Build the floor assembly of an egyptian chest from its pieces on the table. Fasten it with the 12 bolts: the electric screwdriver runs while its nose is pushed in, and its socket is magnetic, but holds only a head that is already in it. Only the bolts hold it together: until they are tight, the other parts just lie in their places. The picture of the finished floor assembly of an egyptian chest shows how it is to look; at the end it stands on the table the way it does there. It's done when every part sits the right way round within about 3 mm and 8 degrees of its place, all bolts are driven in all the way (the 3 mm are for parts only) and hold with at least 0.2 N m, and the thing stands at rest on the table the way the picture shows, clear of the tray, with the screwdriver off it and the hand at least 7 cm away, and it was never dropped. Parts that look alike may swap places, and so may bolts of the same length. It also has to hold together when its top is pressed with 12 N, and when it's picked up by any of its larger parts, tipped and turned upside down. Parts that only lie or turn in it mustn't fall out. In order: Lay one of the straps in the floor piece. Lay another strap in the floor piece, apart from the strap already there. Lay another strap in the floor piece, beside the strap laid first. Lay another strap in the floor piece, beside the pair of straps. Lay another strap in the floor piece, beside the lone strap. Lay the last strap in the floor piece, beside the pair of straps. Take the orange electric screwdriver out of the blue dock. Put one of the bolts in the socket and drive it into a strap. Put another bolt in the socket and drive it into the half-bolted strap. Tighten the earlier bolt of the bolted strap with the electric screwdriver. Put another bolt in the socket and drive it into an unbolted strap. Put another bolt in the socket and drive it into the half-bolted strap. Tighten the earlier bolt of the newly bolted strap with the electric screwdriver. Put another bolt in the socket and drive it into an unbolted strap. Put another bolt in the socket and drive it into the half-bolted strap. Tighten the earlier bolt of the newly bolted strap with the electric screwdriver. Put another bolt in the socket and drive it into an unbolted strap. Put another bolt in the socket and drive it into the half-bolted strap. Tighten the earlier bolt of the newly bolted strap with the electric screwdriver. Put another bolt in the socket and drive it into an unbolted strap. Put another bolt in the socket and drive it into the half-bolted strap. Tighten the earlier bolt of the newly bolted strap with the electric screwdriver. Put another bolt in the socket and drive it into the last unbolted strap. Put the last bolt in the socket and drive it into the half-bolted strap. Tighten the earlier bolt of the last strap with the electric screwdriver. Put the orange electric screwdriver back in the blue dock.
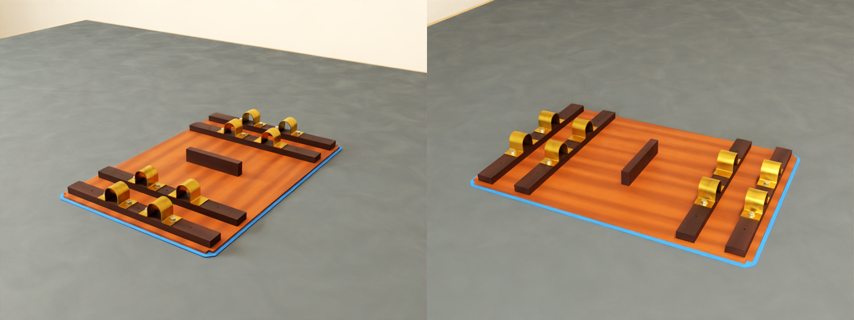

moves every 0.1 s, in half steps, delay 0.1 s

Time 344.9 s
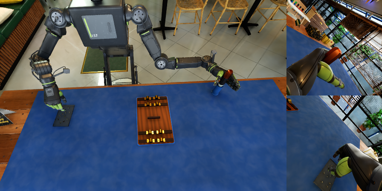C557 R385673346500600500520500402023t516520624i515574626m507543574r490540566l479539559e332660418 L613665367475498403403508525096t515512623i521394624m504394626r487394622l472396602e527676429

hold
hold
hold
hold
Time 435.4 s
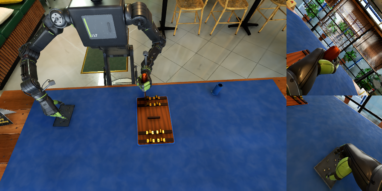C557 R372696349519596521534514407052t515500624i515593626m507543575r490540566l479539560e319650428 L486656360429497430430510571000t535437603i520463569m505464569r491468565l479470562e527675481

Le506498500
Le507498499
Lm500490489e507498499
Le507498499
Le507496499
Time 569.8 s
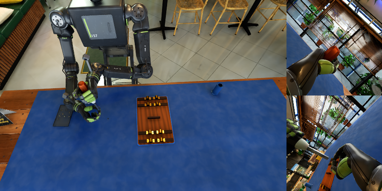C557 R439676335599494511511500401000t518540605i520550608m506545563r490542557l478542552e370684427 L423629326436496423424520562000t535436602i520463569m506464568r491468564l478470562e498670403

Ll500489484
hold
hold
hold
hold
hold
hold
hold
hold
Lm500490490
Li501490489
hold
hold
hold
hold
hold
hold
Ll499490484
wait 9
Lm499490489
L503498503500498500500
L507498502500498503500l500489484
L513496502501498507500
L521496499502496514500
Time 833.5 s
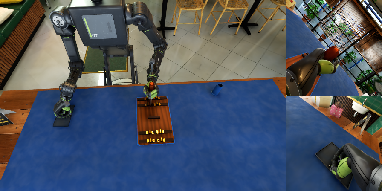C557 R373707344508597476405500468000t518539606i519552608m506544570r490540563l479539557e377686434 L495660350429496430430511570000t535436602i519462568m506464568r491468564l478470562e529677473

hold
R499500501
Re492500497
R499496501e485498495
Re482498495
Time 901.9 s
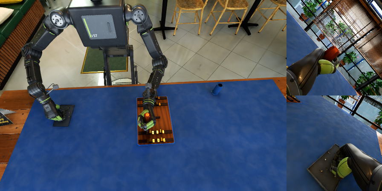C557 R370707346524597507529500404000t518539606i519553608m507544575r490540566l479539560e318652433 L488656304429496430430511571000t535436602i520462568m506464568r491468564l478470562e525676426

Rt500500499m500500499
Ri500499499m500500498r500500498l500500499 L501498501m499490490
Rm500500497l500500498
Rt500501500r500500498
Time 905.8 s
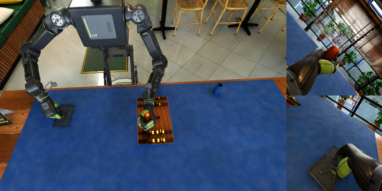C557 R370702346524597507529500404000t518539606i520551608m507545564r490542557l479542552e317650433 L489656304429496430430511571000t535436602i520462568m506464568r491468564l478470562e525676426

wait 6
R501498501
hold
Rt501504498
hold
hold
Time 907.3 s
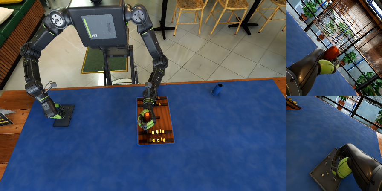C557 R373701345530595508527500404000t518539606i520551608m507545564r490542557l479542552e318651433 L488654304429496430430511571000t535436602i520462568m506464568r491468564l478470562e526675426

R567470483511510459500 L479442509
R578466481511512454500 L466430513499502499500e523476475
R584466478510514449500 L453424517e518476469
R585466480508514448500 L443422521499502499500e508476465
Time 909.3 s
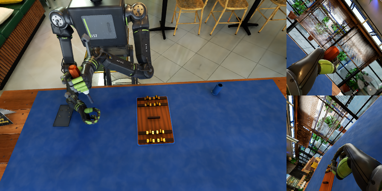C557 R439675329600493496496500400000t518539606i520551608m507545564r490542557l479542552e368683427 L424600325424492435435517574000t535436602i520463568m505464568r491468564l478470562e498659393

L500496503
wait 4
Ll500489485
Li501490490
hold
Lr499489489
hold
hold
hold
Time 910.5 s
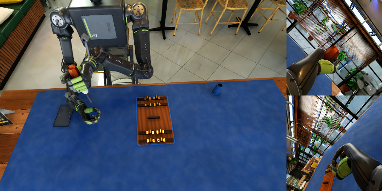C557 R439675329600494496496500400000t518539606i520551608m507545564r490542557l479542552e368683427 L424600325424492435435517574000t535436602i520462568m506464568r491468564l478470562e498659393

Lm500490491
hold
hold
hold
Lm500490490
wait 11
L501498501
L500508503500502497500
Rt501504498 L498522504500506497500e518508508
L496540507500510497500
L493556507502514496500e532522525
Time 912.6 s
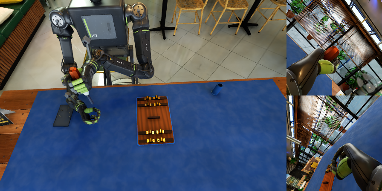C557 R439675329600493496496500400000t518539606i520551608m507545564r490542557l479542552e368683427 L424603325422492437437517576000t535436602i520462568m506464568r491468564l478470562e499660394

L493566507500516494500e537522528
L494568506500516494500
L494564506500514494500e528520526
L496552504502510496500
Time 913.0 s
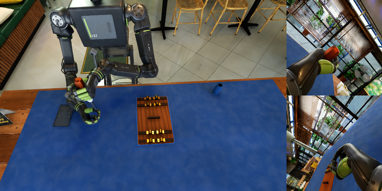C557 R439675329600494496496500400000t518539606i520551608m507545564r490542557l479542552e368683427 L421620326415495447448519583000t535436602i520462568m506464568r491468564l479470562e507667402

L499540501e511512517
L500530500500502497500l499490486
L500518500
L501510501
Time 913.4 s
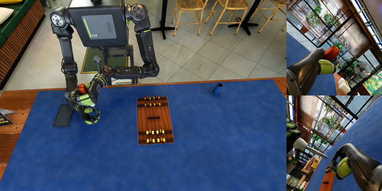C557 R439675329600494496496500400000t518539606i520551608m507545564r490542557l479542552e368683427 L421627326414496450450520584000t535436602i520462568m506464568r491468564l478470562e508669405

L501502501
hold
Li502491490
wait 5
Ll500490485
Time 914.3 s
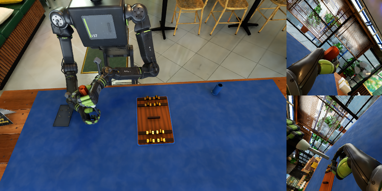C557 R439675329600494496496500400000t518539606i520551608m507545564r490542557l479542552e368683427 L421628326414496449450520584000t535436602i520462568m505464568r491468564l478470562e508670406

hold
Li501490490
hold
hold
hold
hold
hold
Lm499490490
hold
hold
Li501490490
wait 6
Lm500490490
hold
hold
hold
hold
hold
L500498503
L501500501500500500500
L501500501i501491489e504498499
L501502501503500500500
L503502500503500500500
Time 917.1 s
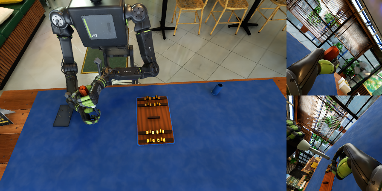C557 R439675329600494496496500400000t518539606i520551608m507545564r490542557l479542552e368683427 L421629326414495449450520584000t535436602i520463568m505464568r491468564l478470562e508670406

L503502500
L501502501
hold
L501500501
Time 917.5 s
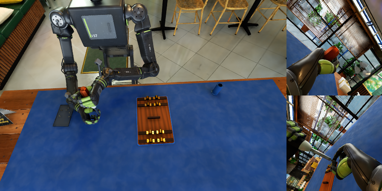C557 R439675329600494496496500400000t518539606i520551608m507545564r490542557l479542552e368683427 L422630325414495450450518584000t535436602i520463568m505464568r491468564l478470562e508670406

L501500501500500500500
hold
Lm500490490
hold
hold
Li501490490
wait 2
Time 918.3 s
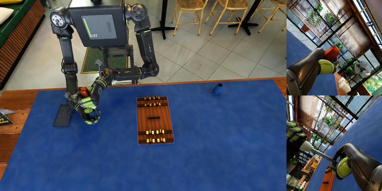C557 R439675329600494496496500400000t518539606i520551608m507545564r490542557l479542552e368683427 L422631325414495450449518584000t535436602i520462568m505464568r491468564l478470562e508671407

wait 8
L500498503
L501500504
L501500504501502499500
L501498501501504499500
L500496503501504499500
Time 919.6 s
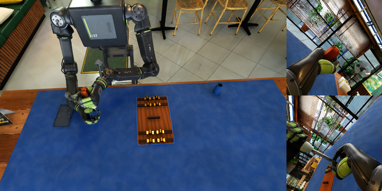C557 R439675329600494496496500400000t518539606i520551608m507545564r490542557l479542552e368683427 L422631326413495450450518585000t535436602i520462568m505464568r491468564l478470562e508671407

L501498504501506499500l499490484
L500498506500506497500
L500498506500504497500
L500496506501504499500
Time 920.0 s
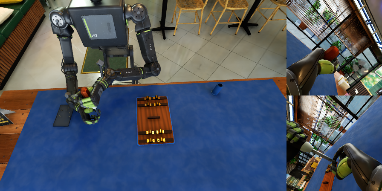C557 R439675329600494496496500400000t518539606i520551608m507545564r490542557l479542552e368683427 L422631326411496454454518587000t535436602i520463568m506464568r491468564l478470562e511670407

L500496506500502500500
L500498503500498500500
Rt501504498 L500498500501494499500e490502498
L500498497501492499500e489502497
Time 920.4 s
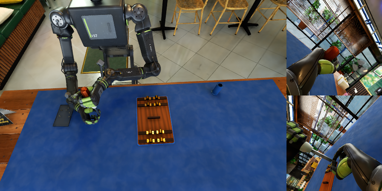C557 R439675329600494496496500400000t518539606i520551608m507545564r490542557l479542552e368683427 L421631326411495454454518587000t535436602i520463568m506464568r491468564l478470562e510670407

L500496497500492500500
L500498497500492500500l500489485
L503498497499492499500
L504498499499492499500
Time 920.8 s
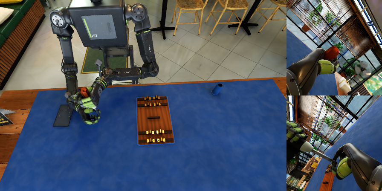C557 R439675329600494496496500400000t518539606i520551608m507545564r490542557l479542552e368683427 L422631325415495448448518583000t535436602i520462568m506464568r491468564l478470562e507672407

L504496502500494500500
Rt501504498 L503496503500496500500
hold
L500498503r498489489
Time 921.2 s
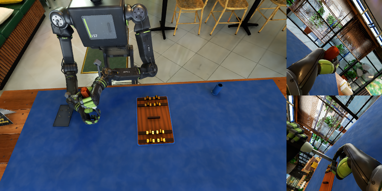C557 R439675329600494496496500400000t519539606i520551608m507545564r490542557l479542552e368683427 L422631325417495445445518582000t535436602i520462568m506464568r491468564l478470562e506672408

L498498504501502499500
L497498506501506499500e511492495
L497496506500506500500
L498498504501508499500
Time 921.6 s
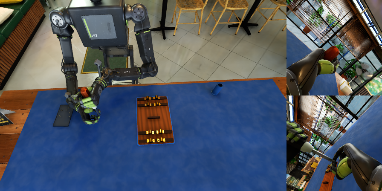C557 R439675329600494496496500400000t519539606i520551608m507545564r490542557l479542552e368683427 L422631325415495447447518583000t535436602i520462568m506464568r490468564l478470562e506672408

L498498504501510499500
L498498507501514499500e529486489
L500498508501514499500
Lr499489489
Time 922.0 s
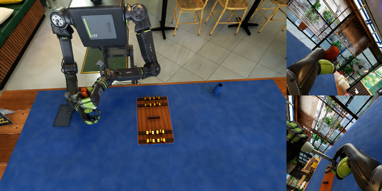C557 R439675329600493496496500400000t519539606i520551608m507545564r490542557l479542552e368683427 L421632326411496455455518587000t535436602i520462568m506464568r490468564l478470562e510670407

L503496503500498500500
L504496499500486500500
L503496494500478500500e466516508
L503496494500476500500
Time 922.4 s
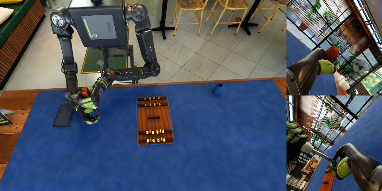C557 R439675329600494496496500400000t519539606i520551608m507545564r490542557l479542552e368683427 L422632326413495451451518585000t535436602i520462568m506464568r491468564l478470562e510671407

L503496497500484500500
L501498501501496499500
L498498504501506499500
L498496507501512499500
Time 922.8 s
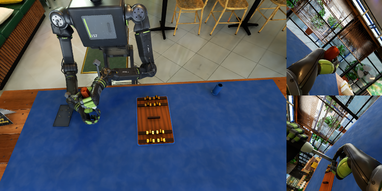C557 R439675329600494496496500400000t519539606i520551608m507545564r490542557l479542552e368683427 L422632325417494444444518581000t535436602i520463568m506464568r491468564l478470562e504673409

L498494507501512499500
L500492506
L500488506501502499500
L500484503e507488487
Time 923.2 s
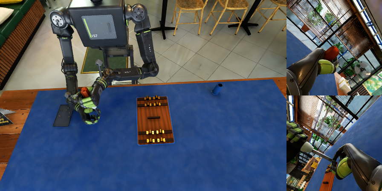C557 R439675329600494496496500400000t519539606i520551608m507545564r490542557l479542552e368683427 L422631326414495450449518584000t535436602i520463568m506464568r491468564l478470562e508672408

L500484503
Rt499504499i500497499 L501486501
L500488503
Rt499504498
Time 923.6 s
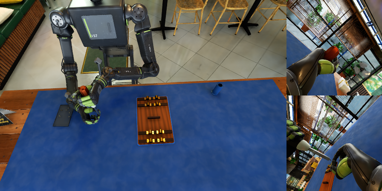C557 R439675329600494496496500400000t519540606i519550607m507545564r490542557l479542552e368683427 L422629326414495450450518585000t535436602i520462568m506464568r491468564l478470562e508670406

hold
Rt500504498
hold
hold
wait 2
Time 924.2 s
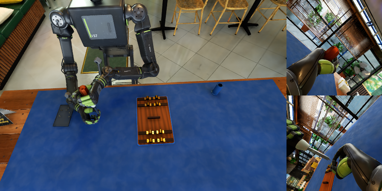C557 R439675329600494496496500400000t518540606i519550607m507545564r490542557l479542552e368683427 L422628326414495450450518585000t535436602i520462568m506464568r491468564l478470562e508670406

Lr499488489
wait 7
Ll499490486
hold
hold
hold
hold
hold
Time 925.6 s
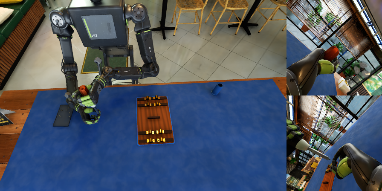C557 R439675329600494496496500400000t518540606i519550607m507545564r490542557l479542552e368683427 L422628326414495450450518585000t535436602i520462568m506464568r491468564l478470562e508670406

hold
hold
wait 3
Ll500490485
hold
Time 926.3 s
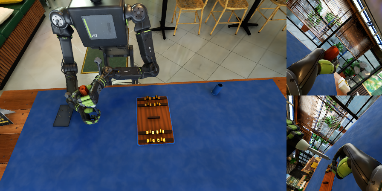C557 R439675329600494496496500400000t518540606i519550607m507545564r490542557l479542552e368683427 L422628326414495450450518584000t535436602i520462568m506464568r491468564l478470562e508670406

hold
hold
hold
hold
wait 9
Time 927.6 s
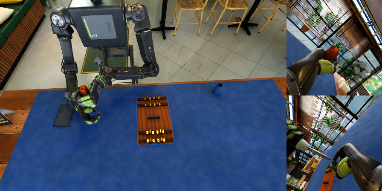C557 R439675329600494496496500400000t518540606i519550607m507545564r490542557l479542552e368683427 L422628326414495450450518584000t535436602i520462568m506464568r491468564l478470562e508670406

hold
hold
hold
hold
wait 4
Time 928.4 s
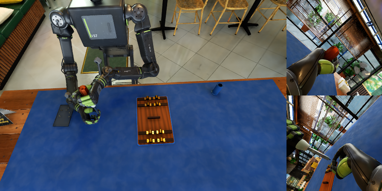C557 R439675329600494496496500400000t518540606i519550607m507545564r490542557l479542552e368683427 L422628326414495450450518584000t535436602i520462568m506464568r491468564l478470562e508670406

hold
hold
hold
Lr498489489
hold
Li502491489
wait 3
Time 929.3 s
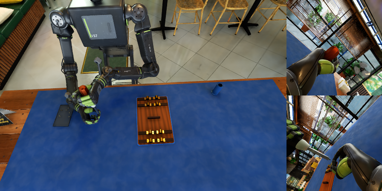C557 R439675329600494496496500400000t518540606i519550607m507545564r490542557l479542552e368683427 L422628326414495450450518584000t535436602i520463568m506464568r491468564l478470562e508670406

hold
hold
Li501490490r499489489
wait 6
Lm499490491
hold
hold
hold
R499498501 L503496503
R496498501t499502498i500500499m500500502r500499502l501499501 L508492500m500490490
R491498503t499498499i499506500m500500504r500498506l500499503 L520488498
R484500504501500501500t499495500i499509501m499500506r500499505l501497505 L543490490501496499500i501490490e534488498
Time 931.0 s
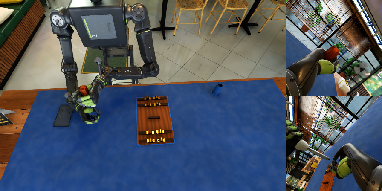C557 R438675329600493496496500400000t518540606i519550607m507545564r490542557l479541552e368683427 L422628326414495450450518584000t535436602i520462568m505464568r491468564l478470562e509670406

R480500502500500506500m499499505l500498506 L567494483501494499500
R479496501498496513500t500496501m500500503r500500502 L587502478503494500500e563486514
R480494500500494520500m500500502r500500502 L598510476503494500500e570486522
R483494500499492528500m500500502 L600518474503494500500e567486527
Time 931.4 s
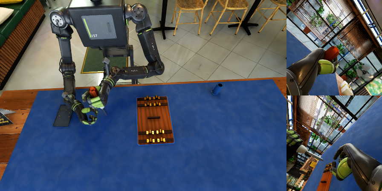C557 R434675329600498497497500400001t517536606i518559608m506544570r490541563l479539558e364682427 L435627322416495447447517583000t535436602i520462568m505464568r491468564l478470562e518668407

R484492501498490532500m500500502r500500502l500500501 L600522474503492500500e560488531
R484490501499488534500m500500502 L598524476503492500500e553490532
R486490500499490534500r500500502 L597528477503492500500r499488489
R486492497499490531500m500500501 L595532476503492500500
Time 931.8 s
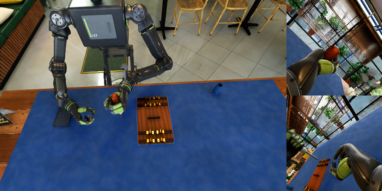C557 R431675329598521504504500400002t518534607i518559608m506544573r490541565l479539560e351675420 L457633316419495442442515580000t535436602i520462568m505464568r491468564l478470562e531666414

R487492498499492528500m500499501 L595536476503494500500
R490494501500494520500 L593538475503494500500
R494494503498496513500 L591540477503492500500e502516528
L585544480501492499500
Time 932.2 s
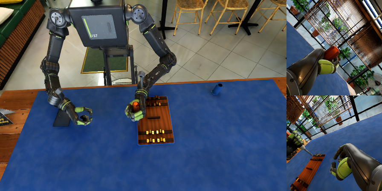C557 R428675329591541510510501401002t518534607i518559608m506543574r490541566l479539560e345668414 L481642309422496438438513577000t535436602i520462568m505464568r491468564l478470562e537667423

R499496501500498503500 L574548482501494499500
L551544487
L530538494503496500500
L511526497
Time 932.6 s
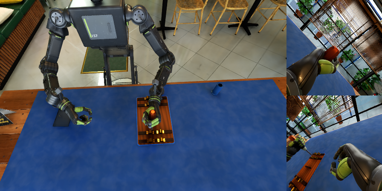C557 R428675329590543510511501401002t518534607i518559608m506543574r490541566l479539560e344668414 L495652305424496435435512575000t535436602i520462568m505464568r491468564l478470562e535670427

L501512501
L497504503
hold
L499498501
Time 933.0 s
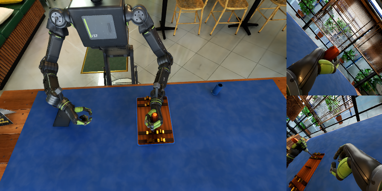C557 R428675329590543510511501401002t518534607i518559608m506543574r490541566l479539560e344668414 L496656305425496434434511574000t535436602i520462568m505464568r491468564l478470562e533672427

hold
Lm500490490
L500496503
hold
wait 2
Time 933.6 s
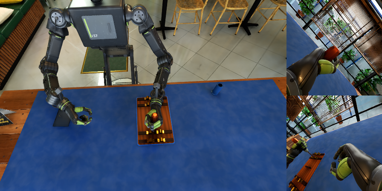C557 R428675329590543510511501401002t518534607i518559608m506543574r490541566l479539560e344668414 L496656305425496434434511574000t535436602i520462568m505464568r491468564l478470562e533672427

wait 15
Li500491489
hold
hold
hold
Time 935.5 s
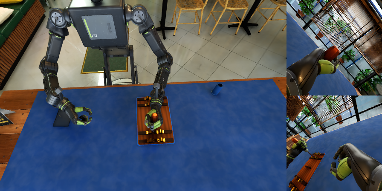C557 R428675329590543510511501401002t518534607i518559608m506543574r490541566l479539560e344668414 L496656305425496434434511574000t535436602i519463568m505464568r491468564l478470562e533672427

hold
Li501490489
hold
hold
hold
hold
hold
Li502490490
Lr498489489
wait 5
